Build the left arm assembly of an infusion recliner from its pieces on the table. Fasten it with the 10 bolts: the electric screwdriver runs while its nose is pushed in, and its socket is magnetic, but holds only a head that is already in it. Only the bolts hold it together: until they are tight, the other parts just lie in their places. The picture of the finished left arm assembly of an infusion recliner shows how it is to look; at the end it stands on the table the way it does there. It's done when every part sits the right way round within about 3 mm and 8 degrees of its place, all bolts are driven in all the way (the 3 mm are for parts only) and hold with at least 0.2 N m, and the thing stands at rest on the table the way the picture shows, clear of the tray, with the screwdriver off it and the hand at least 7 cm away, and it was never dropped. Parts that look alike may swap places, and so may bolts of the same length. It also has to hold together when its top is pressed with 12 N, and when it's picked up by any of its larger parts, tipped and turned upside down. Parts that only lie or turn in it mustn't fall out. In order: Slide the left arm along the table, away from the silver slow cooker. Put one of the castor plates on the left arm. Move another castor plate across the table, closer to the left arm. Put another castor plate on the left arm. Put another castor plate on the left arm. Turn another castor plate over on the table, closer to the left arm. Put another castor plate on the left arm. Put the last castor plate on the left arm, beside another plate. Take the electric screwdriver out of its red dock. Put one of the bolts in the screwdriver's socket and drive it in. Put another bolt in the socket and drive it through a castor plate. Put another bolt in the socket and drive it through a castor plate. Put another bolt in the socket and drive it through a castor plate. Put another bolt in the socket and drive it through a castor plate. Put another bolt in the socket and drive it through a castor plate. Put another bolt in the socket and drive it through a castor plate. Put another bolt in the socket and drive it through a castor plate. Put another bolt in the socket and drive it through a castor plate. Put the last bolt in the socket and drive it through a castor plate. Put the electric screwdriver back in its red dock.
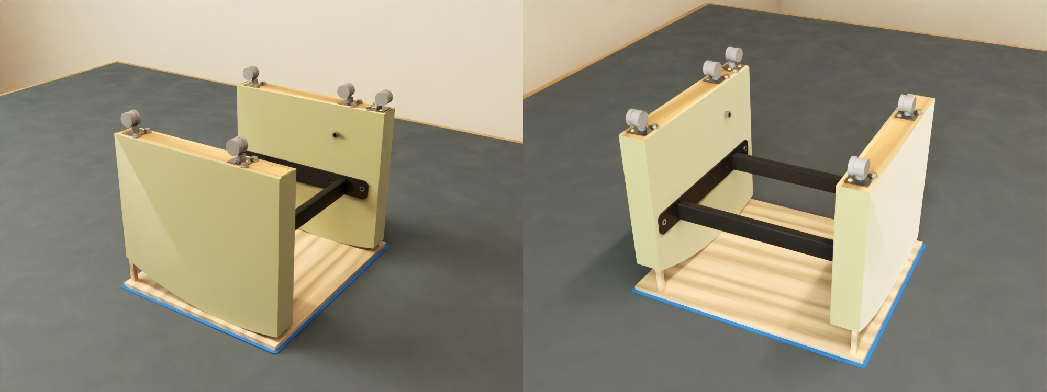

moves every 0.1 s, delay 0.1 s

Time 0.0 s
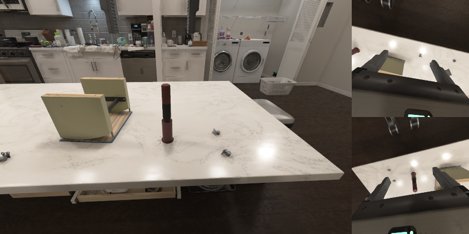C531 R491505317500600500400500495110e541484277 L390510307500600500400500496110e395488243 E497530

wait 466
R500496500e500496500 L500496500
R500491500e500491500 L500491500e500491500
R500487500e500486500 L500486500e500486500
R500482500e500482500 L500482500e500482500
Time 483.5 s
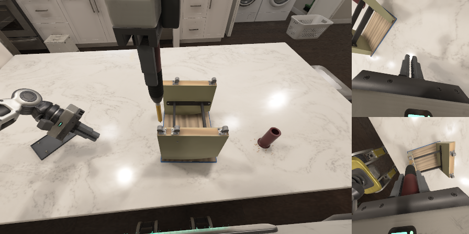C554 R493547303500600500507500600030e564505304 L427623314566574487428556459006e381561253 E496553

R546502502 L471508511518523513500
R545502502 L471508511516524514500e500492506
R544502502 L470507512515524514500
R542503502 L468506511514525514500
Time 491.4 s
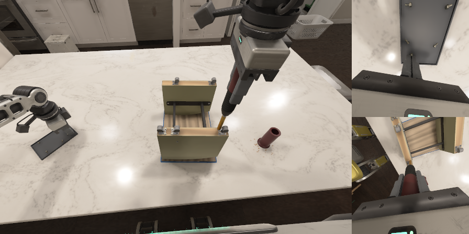C554 R531561305500600500507500600030e601518292 L389640329500600500433500574001e384561261 E496553

hold
R500505500
hold
hold
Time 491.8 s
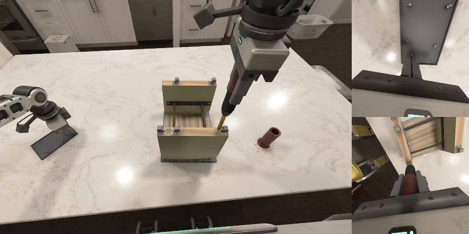C554 R531561305500600500507500600030e601519293 L389640329500600500433500574001e384561261 E496553

hold
R500505500
hold
hold
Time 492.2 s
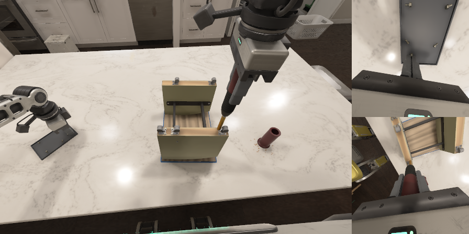C554 R531561305500600500507500600030e601519293 L389640329500600500433500574001e384561261 E496553

hold
hold
hold
hold
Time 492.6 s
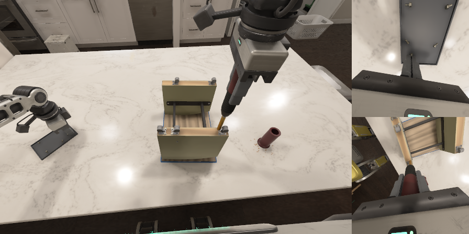C554 R531562305500600500507500600030e601519293 L389640329500600500433500574001e384561261 E496553

hold
hold
hold
hold
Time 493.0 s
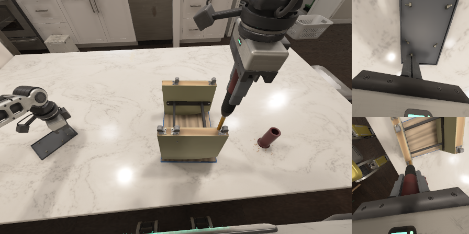C554 R531562305500600500507500600030e601519293 L389640329500600500433500574001e384561261 E496553

hold
hold
hold
hold
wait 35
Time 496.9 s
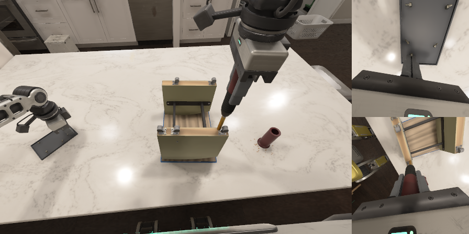C554 R531562305500600500507500600030e601519293 L389640328500600500433500574001e384561261 E496553

hold
hold
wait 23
R500501500 L500499500
R500497500 L501495500
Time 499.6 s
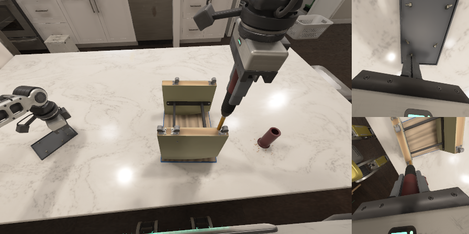C554 R531562305500600500507500600030e601519292 L389640328500600500433500574001e384561261 E496553

R500490500 L504490499500497498500
R499483500 L508488497499493496500
R493477499 L514489494497487492500
R485479499 L522491492495481488500
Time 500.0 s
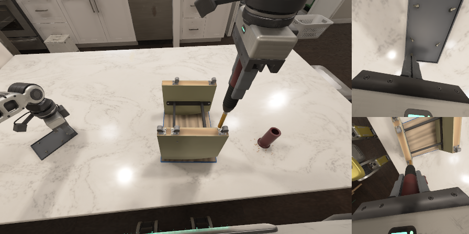C554 R530556305500600500507500600030e600517292 L392636327505600499427504569001e383559259 E496553

R472485499 L527494490494477486500
R461490498e465485516 L529495489492475485500
R453494498 L530496489490474484500e498502496
R449496498 L531495489488474484500
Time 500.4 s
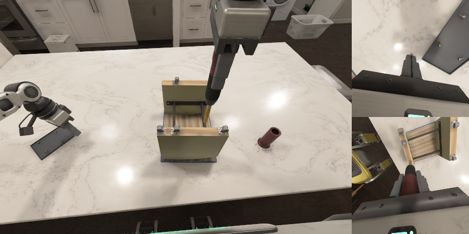C554 R517550304500600500507500600030e589511298 L404632323527596494411527537001e382559257 E496553

R449496497 L531495489487475485500
R449497497 L531495488485476486500
R450499497 L530494489483477486500
R453502498 L529494489482478486500
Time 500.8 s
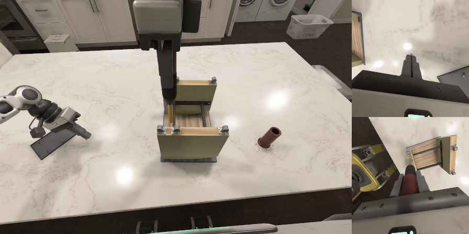C554 R494548303500600500507500600030e567506304 L417630318551586490414550494001e382561255 E496553

R459512499 L529494489481479486500
R465523499 L529494488480479486500
R470533499 L529494488478481487500
R472539498 L529493489477482487500
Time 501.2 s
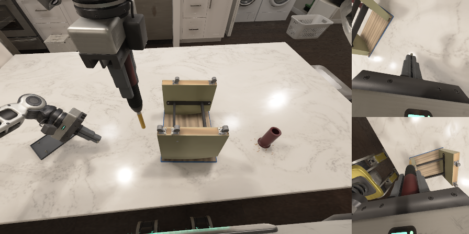C554 R476556302500600500507500600030e549507305 L430627313571569486435558452001e383564253 E496553

R475541498 L529493490476484488500
R479538499 L529493489475485488500e505507500
R485529500 L528493489473487488500
R490520500 L528493490473488488500
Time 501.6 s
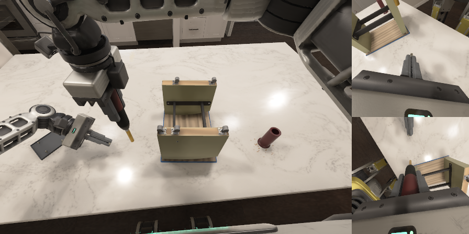C554 R466573301500600500507500600030e539516306 L443624308586548483460543419001e385568252 E496553

R495511501 L528493490473490488500
R499504500 L527492489474492489500
L525492490478494491500
R501500500 L523492492484496493500
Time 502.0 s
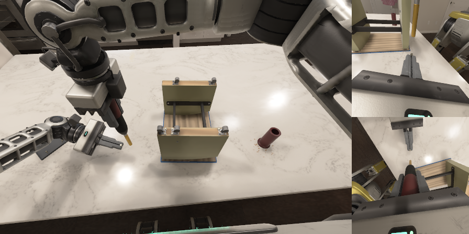C554 R464578301500600500507500600030e536519306 L455621304595524481478511403001e388574252 E496553

L518493495490498496500
L514493497496499498500
L509495498
L505497498500500500500
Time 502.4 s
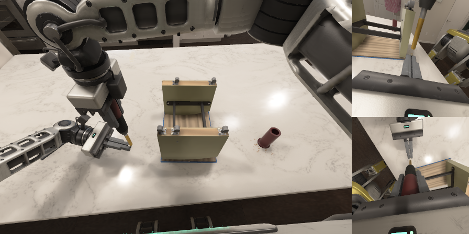C554 R464578301500600500507500600030e536519306 L463618301597516481481500402001e389576251 E496553

L502499499
L501500500
hold
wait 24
L501498499
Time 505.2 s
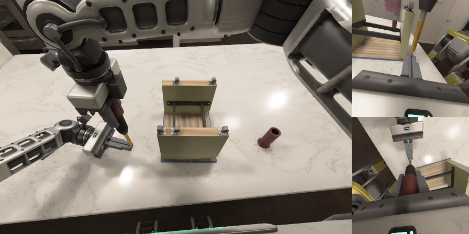C554 R464578301500600500507500600030e536519306 L464618301597516481481500402001e389576251 E496553

L501496499
L501495500
L500496500
L501497500
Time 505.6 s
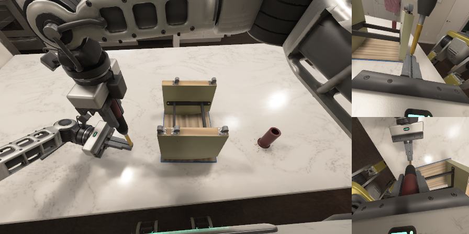C554 R464578301500600500507500600030e536519306 L464616301597516481481500402001e389575251 E496553

R500499500500499500500
R500499500500492500500 L501498500
R500500500500484500500 L501499500
R500500500500481500500
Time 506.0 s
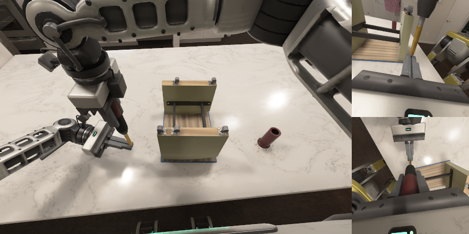C554 R464578301500600500499500600030e536519306 L464615301597517481481500402001e388575250 E496553

R500500500500481500500
R500499500500481500500 L500500499
R500499500500481500500
R500499500500481500500
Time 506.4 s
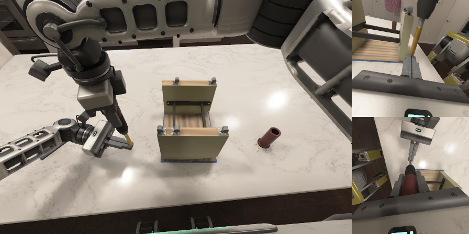C554 R464578301500600499469501595030e536520306 L464615301597516481481500402001e388575250 E496553

R500499500501481500500
R500499500501481500500
R500499500501481500500 L500500500500500501500
R500499500501481500500
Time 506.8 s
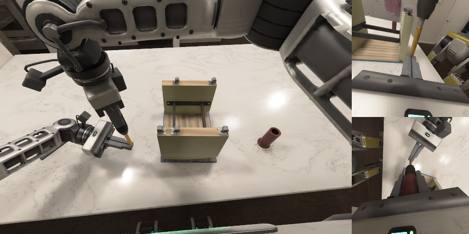C554 R464578301500600500443500582030e536521306 L464615301597517481481500402001e388575250 E496553

R500499500500481501500 L500500500500500501500
R500499500500481500500 Le497496502
R500499500500481500500 L500499500501500501500
R500499500501481500500
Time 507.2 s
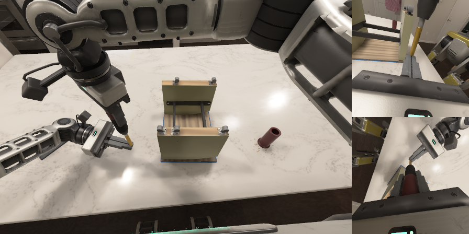C554 R464578301500600500422500562030e536522306 L464615301597518482481500402001e388574251 E496553

R500499500500483501500 L500500500500500501500
R500499500500497500500
R499499500500512500500 L499500500500500501500
R499499500500519500500
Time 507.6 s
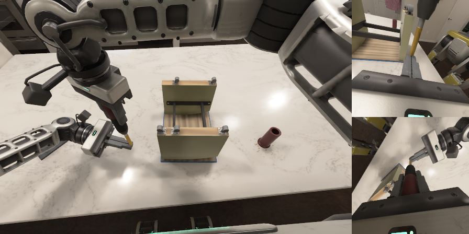C554 R464577301500600500414500552030e536522306 L464615301596519482481500402001e387573251 E496553

R500500500500520500500 L500500500500500501500
R500500500500519500500
R500499500500519500500 L500499500501500501500
R500499500501519500500
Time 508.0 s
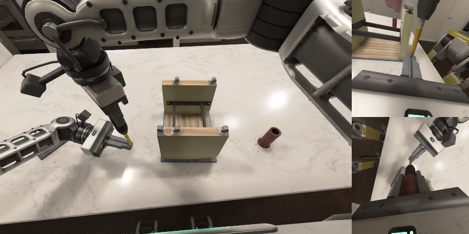C554 R464578301500600500433500574030e536522306 L464615301596521482481500402001e387572251 E496553

R500499500501519500500 L500499500500500501500
R500499501500519500500
R500499501500519500500 L500500499500500501500
R500500500501519500500
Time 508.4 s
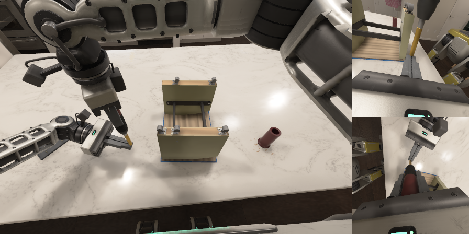C554 R464577301500600499458501591030e536521306 L464615301596522482481500402001e386572251 E496553

R500499500501519500500
R501499500501519500500 L500499500500500501500
R501499501501519500500
R500499501500519500500 L499500500
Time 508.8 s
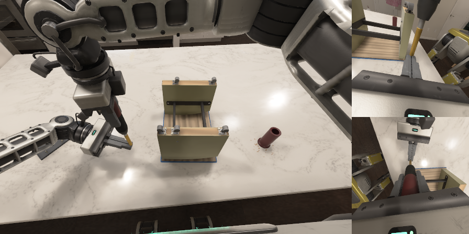C554 R464577301500600500486500599030e536520306 L464615301595524482482500402001e386571251 E496553

R500500501500518500500
R500500500501511500500
hold
hold
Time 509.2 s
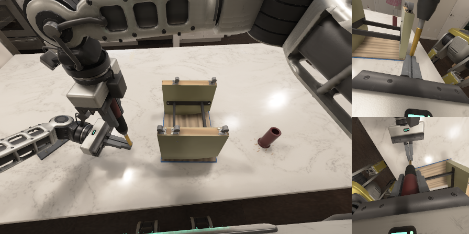C554 R464578301500600500507500600030e536520306 L464615301595524482482500402001e386571251 E496553

hold
hold
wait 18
L500500500501501501514
L500500500501501501511
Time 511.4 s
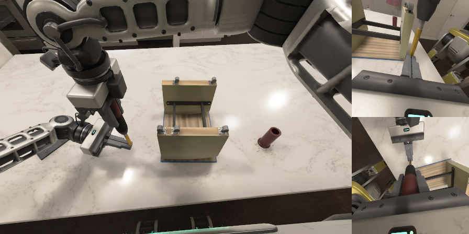C554 R464578301500600500507500600030e536520306 L464615301595524482482500402001e386571251 E496553

L500500500500500500500
hold
L499500500
L496499501
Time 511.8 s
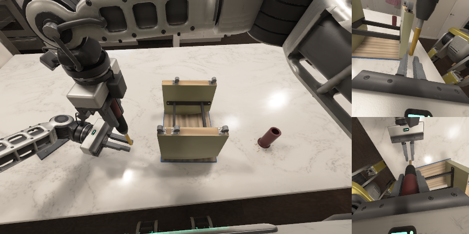C554 R464578301500600500507500600030e536519306 L464615301595524482481500402015e386571251 E496553

R501497500 L491498501501500500500
R503492500 L486498502505501501500
R507485499 L482499502510503502500
R513476499 L479501502517506503500
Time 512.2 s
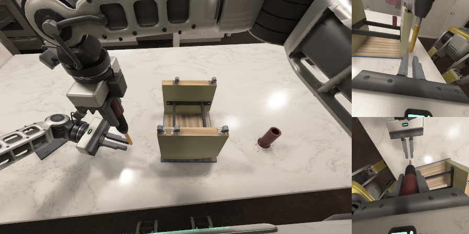C554 R465576301500600500507500600030e537519306 L460614301595526482480503402012e385570250 E496553

R517468500e517481499 L477504501524508504500
R519462500 L477505501528510504500
R521460500 L478506501529511505503
R523460501 L478506501529513506500
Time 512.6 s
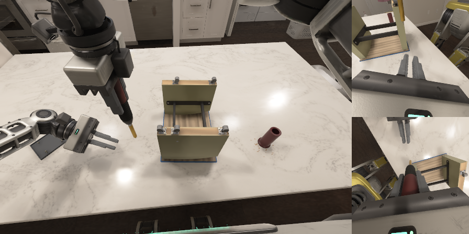C554 R471563301500600500507500600030e544511305 L450615302591537482469534411012e382567248 E496553

R525465500 L477506500529514506496
R529474499 L477506501528515505500
R534484499 L477506501527516506500
R540493500 L477506501526518506500e495490497
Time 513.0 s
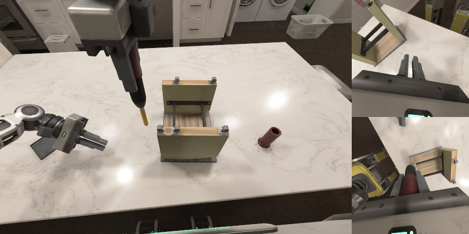C554 R483548301500600500507500600030e554505304 L440618303584552484449564442011e380564246 E496553

R543499500 L477506500526519506500
R545502499 L477506501526519506500
R545502499 L477506500524520507500
R545502499 L476505500523522507500
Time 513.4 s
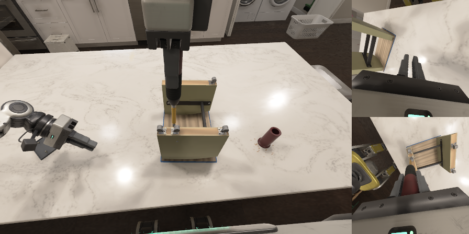C554 R501547301499600501507499600030e573506303 L430621303574566486432573488011e378560244 E496553

R544502499 L476505501523523507500
R542503499e540507483 L476506501522523507500
R537505500 L476505500520524507500
R528509500 L475505501519525507500
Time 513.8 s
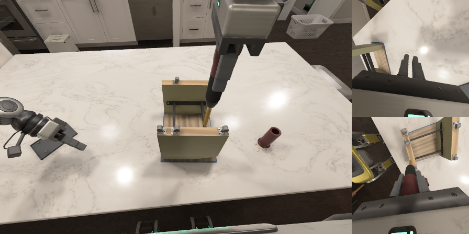C554 R521549300499600500507500600030e591511296 L419623303561578488429561536011e376558242 E496553

R518513501 L476505501519525508500
R508514501 L476505501518526508500
R502512500 L476506501516527508500
R500508500 L476506501515528508500
